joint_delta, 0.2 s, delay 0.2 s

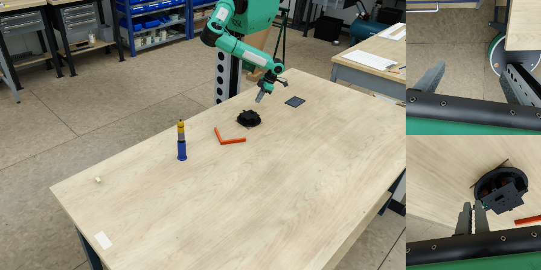R joints 79 61 -106 102 -104 87 -5, 482 -424 101, -23 -29 -93, 78 -63 0, 6. L joints 60 103 -43 129 -73 99 19, 337 475 407, 0 0 -100, -19 -98 0, 92. Torso joints 699. Base. Camera 1376 -1686 960, -59 56 -59, 69 73 0

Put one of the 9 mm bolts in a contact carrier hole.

R493490504432505485449494
